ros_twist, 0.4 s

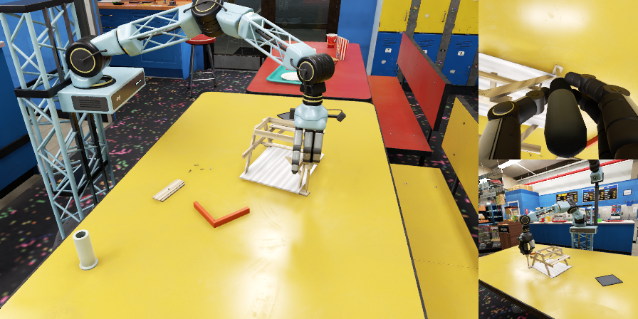R 893 -262 154, -1 -2 -100, -8 -100 2, 24, tips 0 -22 175, 30 19 177, 0 25 178, -30 95 176. Base. Camera 826 -1326 729, -12 86 -49, 99 14 -1

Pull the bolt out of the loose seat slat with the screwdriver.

twist: {linear: {x: 0.008, y: 0.010, z: 0.001}, angular: {x: 0.00, y: 0.01, z: -1.32}}
gripper: {position: 0.009}
thumb: {thumb_x: 0.000, thumb_y: 0.000, thumb_z: 0.000}
index: {index_x: 0.000, index_y: 0.000, index_z: 0.000}
middle: {middle_x: 0.000, middle_y: 0.000, middle_z: 0.000}
ring: {ring_x: 0.000, ring_y: 0.000, ring_z: 0.000}
cmd_vel: {linear: {x: 0.000, y: 0.000}, angular: {z: 0.000}}
